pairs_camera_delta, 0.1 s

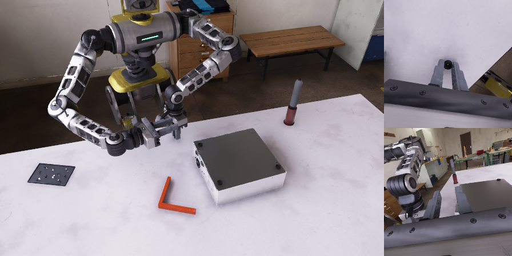R -71 -15 1152, 86 -33 38, 51 56 -65, 30. L -68 29 1394, 0 76 65, -55 -54 64, 17. Base. Camera 1710, 0 -76 -65

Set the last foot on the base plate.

R: position x=+0 y=+0 z=+0 rotation rx=+0.1 ry=+0.0 rz=+0.0 | L: position x=+14 y=-12 z=-15 rotation rx=+0.5 ry=-0.4 rz=-0.3 grip=-8 | base forward=+0 left=+0 turn_left=+0.0
